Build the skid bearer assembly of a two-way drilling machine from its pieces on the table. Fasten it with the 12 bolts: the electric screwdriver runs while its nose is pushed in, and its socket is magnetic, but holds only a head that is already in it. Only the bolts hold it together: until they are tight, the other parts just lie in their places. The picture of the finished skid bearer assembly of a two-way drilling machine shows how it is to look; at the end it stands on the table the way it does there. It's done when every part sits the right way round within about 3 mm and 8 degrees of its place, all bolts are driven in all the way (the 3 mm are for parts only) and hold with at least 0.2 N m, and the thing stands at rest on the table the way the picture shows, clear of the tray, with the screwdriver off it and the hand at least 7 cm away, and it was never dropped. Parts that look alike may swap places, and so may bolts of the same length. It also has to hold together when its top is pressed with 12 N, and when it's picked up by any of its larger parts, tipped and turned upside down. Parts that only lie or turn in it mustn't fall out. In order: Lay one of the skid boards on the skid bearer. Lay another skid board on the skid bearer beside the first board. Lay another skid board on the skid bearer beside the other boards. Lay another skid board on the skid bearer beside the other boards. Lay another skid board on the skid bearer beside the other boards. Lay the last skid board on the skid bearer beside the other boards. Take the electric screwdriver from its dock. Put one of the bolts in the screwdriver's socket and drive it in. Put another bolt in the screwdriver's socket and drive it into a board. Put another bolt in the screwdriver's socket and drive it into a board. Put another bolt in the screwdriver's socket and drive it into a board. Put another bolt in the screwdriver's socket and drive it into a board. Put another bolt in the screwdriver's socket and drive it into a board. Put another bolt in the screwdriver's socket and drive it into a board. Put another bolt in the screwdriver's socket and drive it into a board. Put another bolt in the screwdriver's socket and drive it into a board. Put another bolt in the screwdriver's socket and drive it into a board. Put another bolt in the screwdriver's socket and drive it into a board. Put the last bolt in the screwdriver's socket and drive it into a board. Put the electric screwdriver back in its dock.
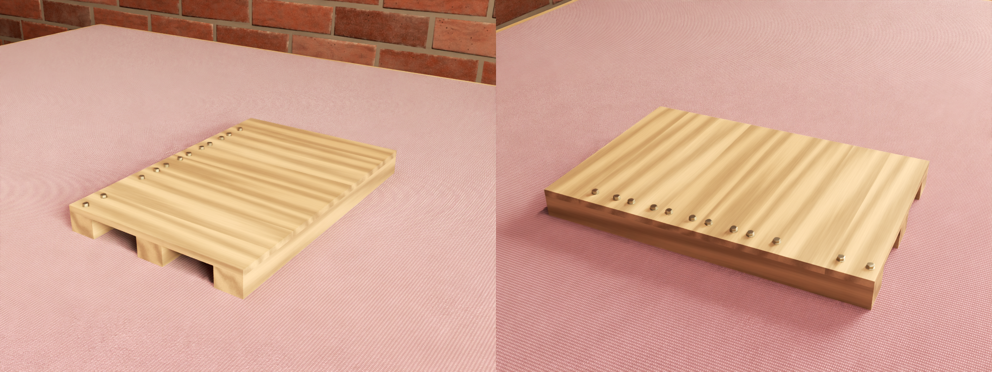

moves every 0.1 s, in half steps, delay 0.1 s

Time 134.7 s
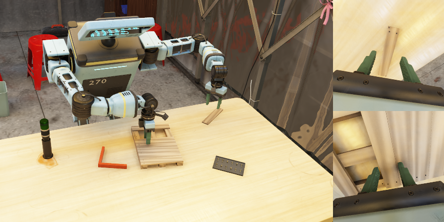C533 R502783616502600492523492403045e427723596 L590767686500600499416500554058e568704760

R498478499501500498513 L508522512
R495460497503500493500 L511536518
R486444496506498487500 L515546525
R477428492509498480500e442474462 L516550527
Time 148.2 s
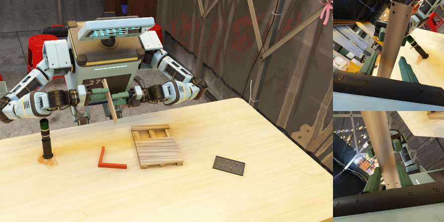C533 R453711604591504541476586545038e337740602 L460715597409500458479586546052e563734675

R529556513478498543500 L560522532
R545574521471498557500 L574528536
R554582525460494563500 L579536543
R554582525448486560500 L578538547502500496500
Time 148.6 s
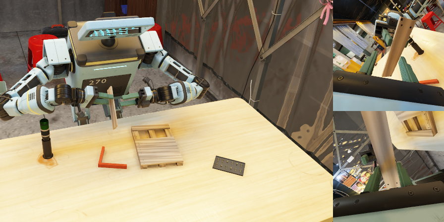C533 R460724607582542539446579529038e348730591 L474720604409500458479586546052e567741691

R551578523441472552500 L578540547506500487500
R546572524435458545500 L578542545509500476500e535460573
R544568525434444542500 L578548545517500464500
R541566526439434542500e647448486 L581552548522502453500
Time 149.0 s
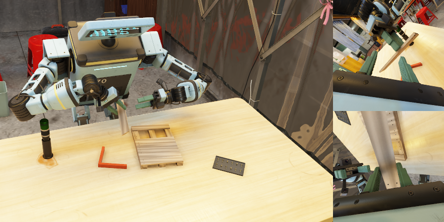C533 R470739612554579528420559487038e369723583 L489728613410511458487586549052e572738704

R541564526448428542500 L581554548524502447500
R545564523455422541500 L579554548526500444500
R551564523465418532500 L582554547527500442500
R557566524476414524500 L588554547529500443500
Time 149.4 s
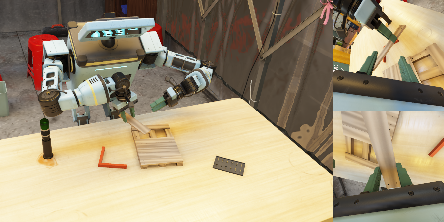C533 R481755617511599507438512423038e408714585 L509741625424555465522572565052e578722716

R561568526485412513500e590508539 L590550548529500443500e504464515
R562570528493412506500 L591548551527500442500
R555564530498424499500 L593548552527500442500
R544556525501440498500 L595548552528500440500
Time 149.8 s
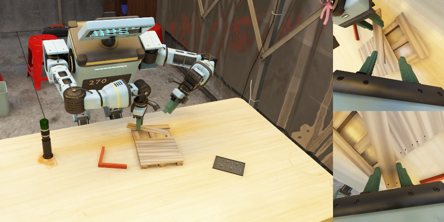C533 R493768622499600500490500400038e422715592 L526750634451584477545547576052e579716719

R530540516501462498500 L586540548525500446500
R516528508501480498500 L572534540522500453500
R507514503501492498500 L553524529517502464500
L535516519511502476500
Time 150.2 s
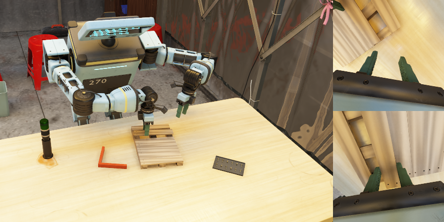C533 R500778626500600500522500402038e428720597 L545759645488599494556512582052e579715720

L517508510506500487500
L505504504
hold
hold
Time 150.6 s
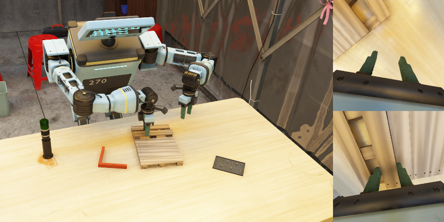C533 R500778626500600500523500403038e429720597 L550762648500600499557501582052e579715719

hold
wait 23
R500506500
R500512500
R500516500
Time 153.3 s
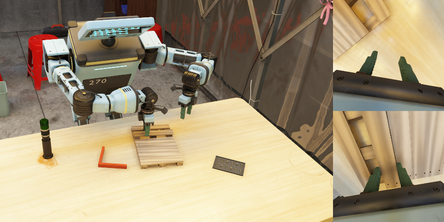C533 R500779626500600500523500403038e428721597 L550762648500600499557501582052e579715719

R500516500
R501512498
R502508496
R502506496498500499500
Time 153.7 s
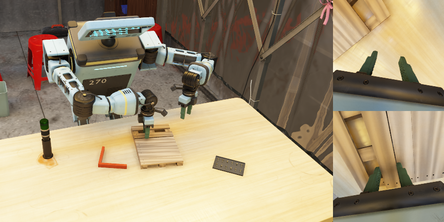C533 R500782626500600500523500403038e428723597 L550762648500600499557501582052e579715719

R501504498496500498500
R500500500495500497500
R499500497492500498500
hold
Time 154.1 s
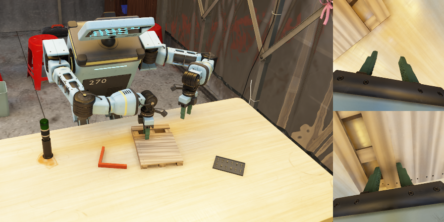C533 R500782626501600497523497403038e428723597 L550762648500600499557501582052e579715719

hold
hold
hold
hold
R498500499500500500514
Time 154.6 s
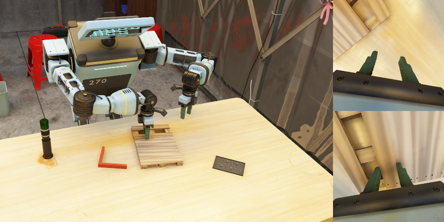C533 R500782626501600495523495403038e429722597 L550762648500600499557501582052e579715719

R498500499500500500507
R500500500
hold
hold
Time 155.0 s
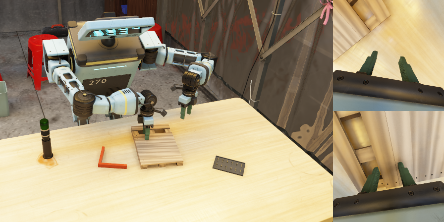C533 R500782625501600495523495403045e428722597 L550762648500600499557501582052e579715719

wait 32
R500496500
R498490499
R490476498500506500513e492482490
R477462492500514500500 Le501494498
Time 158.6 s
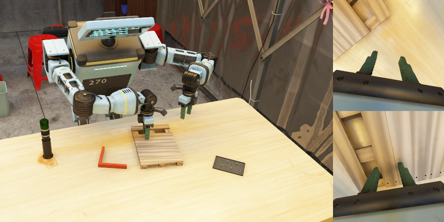C533 R500781625501600495523495403045e428722597 L550762648500600499557501582052e579715719

R461452484501522498500
R446444479501532498500
R431442473501540498500
R422444468501544498500e426470464
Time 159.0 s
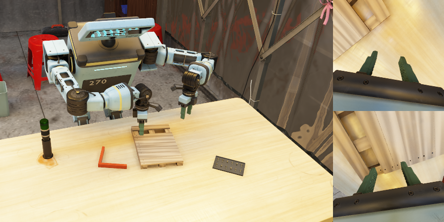C533 R492771622502600495506495400058e421717591 L550762648500600499557501582052e579714719

R417444464503546499500
R415442465502546501500
R417444466502546501500
R418444467503548499500
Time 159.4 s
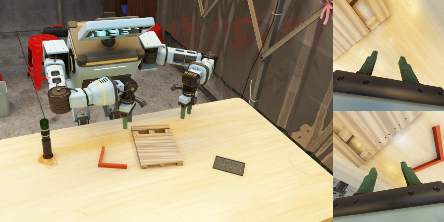C533 R474759615502600496473496404058e404711584 L550762648500600499557501582052e579714719

R418444467503548499500
R418442467502548501500e413466493
R418442467500546500500 Le499502497
R421444470500546500500e410444505
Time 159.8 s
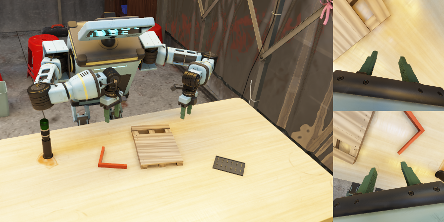C533 R454744607502600496437498422058e380703581 L550761648500600499557501582052e579714719

R420446472502548501500
R422438468503548499500
R419440465503546499500e413472522
R417444464502546501500 Le499496497
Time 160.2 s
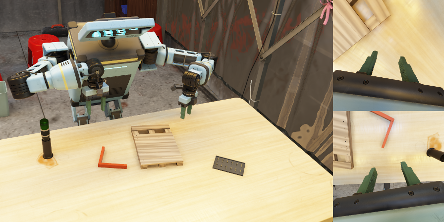C533 R439734601501600497416499446058e365696583 L550762648500600499557501582052e579715719

R416446463502546501500e413468535
R417452466502546501500e415466542
R417456464500548500500
R415482465502548501500
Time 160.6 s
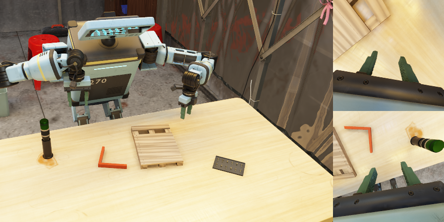C533 R418721593501600497402501482058e342689593 L550762648500600499557501582052e579714719

R414500462500548500500
R414520462500548500500
R415534465500548500500 L500500500
R414542462500548500500
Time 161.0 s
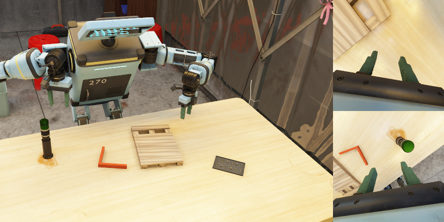C533 R402721586501600498401501515058e330694600 L550762648500600499557501582052e579714719

R414546462500546500500
R413550464502546501500
R414552467502548501500
R414552467500548500500
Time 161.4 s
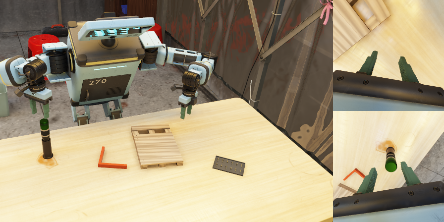C533 R383731578500600499413501548058e317701611 L550762648500600499557501582052e579714719

R416552468500546500500
R415550465500546500500
R415550465500546500500
R414550467500546500500
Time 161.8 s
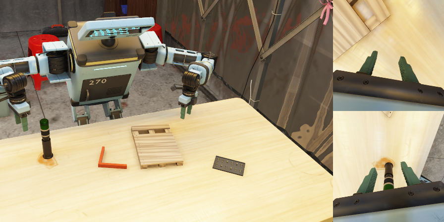C533 R362744569500600499439501579058e308706625 L550762648500600499557501582052e579714719

R414550467499546502500
R414548467499546502500
R414548467500546500500
R414548467500546500500e495510511
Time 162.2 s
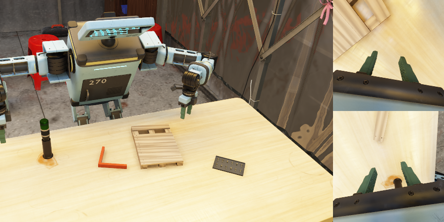C533 R345753563500600500466500594058e306706629 L550762648500600499557501582052e579714719

R420548468499544502500
R432542471499538502500
R447532476500530500500
R466524482500520500500
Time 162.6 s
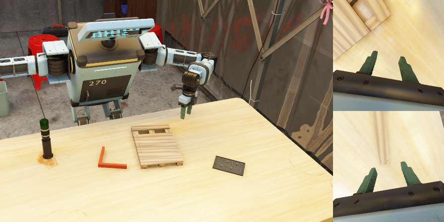C533 R326764556500600500501500600058e306708629 L550762648500600499557501582052e579715719

R481514489497512501500
hold
R498500499500500500500
hold
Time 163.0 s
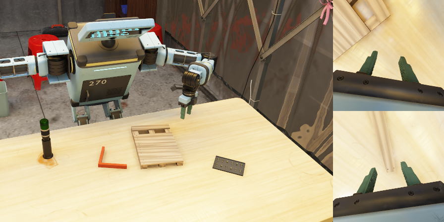C533 R322767554500600500509500600058e306708629 L550762648500600499557501582052e579715719

hold
hold
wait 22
R500500500500500500494
R500508500
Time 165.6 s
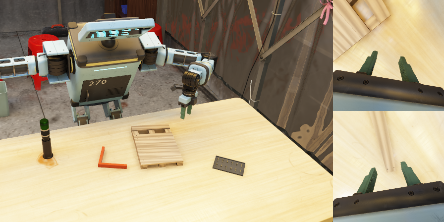C533 R322767554500600500508500600058e306708629 L550762648500600499557501582052e579715719

R500518500
R501536498
R503554499
R503564499
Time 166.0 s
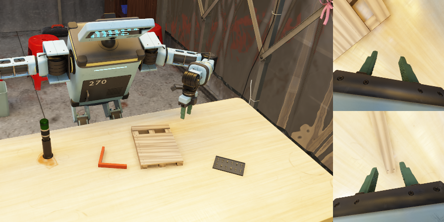C533 R322771553500600500508500600052e306708628 L550762648500600499557501582052e579715719

R503564497
R502556496
R501544498
R500528500
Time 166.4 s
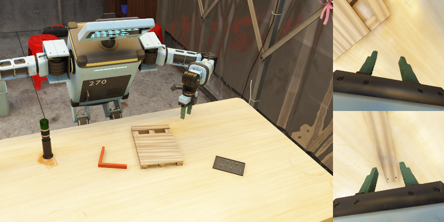C533 R323786553500600500508500600052e308710625 L550762648500600499557501582052e579715719

R500514500
R500506500
hold
hold
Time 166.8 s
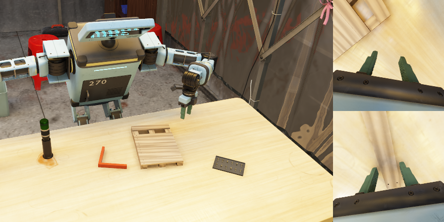C533 R323789553500600500508500600052e308710625 L550762648500600499557501582052e579715719

R500500500500500500460
R500500500500500500460
R500500500500500500460
R500500500500500500490
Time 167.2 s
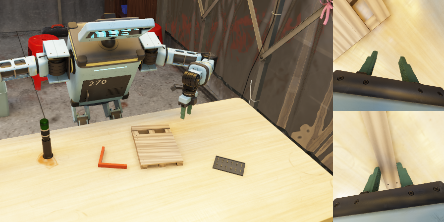C533 R323789553500600500508500600038e308710625 L550762648500600499557501582052e579715719

R500500500500500500490
R500500500500500500490
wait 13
R500494500
R499486502
R501476498
R504464495500498500500
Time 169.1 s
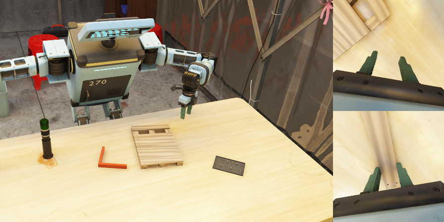C533 R323787553500600500508500600038e308710625 L550762648500600499557501582052e579715719

R511460481500492500500
R517464464500484500500
R528474445502474501500
R539486430502466501500
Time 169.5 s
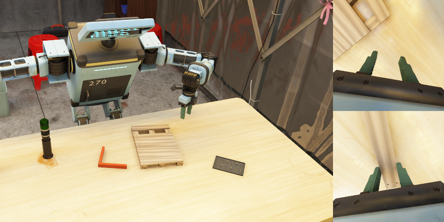C533 R325780549500600500502500600038e309710623 L550762648500600499557501582052e579715719

R552494431500460500500
R561498444499456502500e546504444
R572498472499454502500
R582498498500454500500
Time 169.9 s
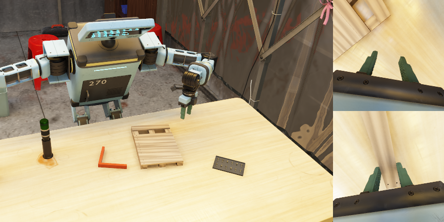C533 R336778535500600501473499596038e319712609 L550762647500600499557501582052e579715719

R590500524501454498500
R592502538501458498500
R596502544500458500500
R596498544501458498500e509496489
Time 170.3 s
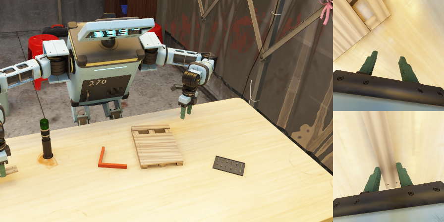C533 R357778540499600501439499579038e322713606 L550762648500600499557501582052e579715719

R597496543503458499500
R595494542503458499500
R594496544501458498500
R594498545501458498500
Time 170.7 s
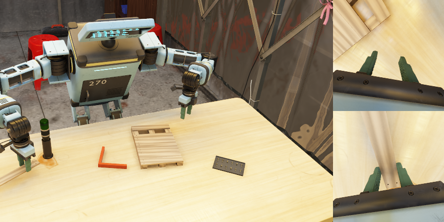C533 R376777548499600501419499559038e324712603 L550762648500600499557501582052e579715719

R594500545502458501500e536500470
R596498544502458501500
R596496544501458498500
R596496544501458498500
